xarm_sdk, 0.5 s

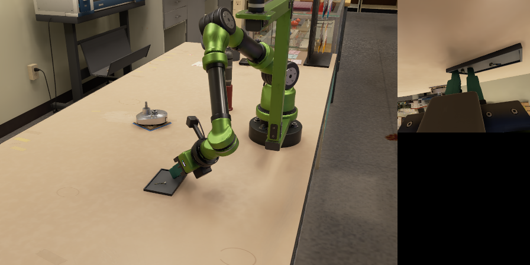R 198 354 21, 66 -34 -67, 46 89 0, 15. Camera -180 1260 576, 30 -86 -41, -94 -33 0
arm.set_servo_cartesian([197.8, 354.3, 21.5, 179.6, 47.8, 152.4])
arm.set_gripper_position(137)

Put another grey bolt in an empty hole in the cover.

arm.set_servo_cartesian([197.8, 353.9, 19.5, 180.5, 47.6, 153.1])
arm.set_gripper_position(83)
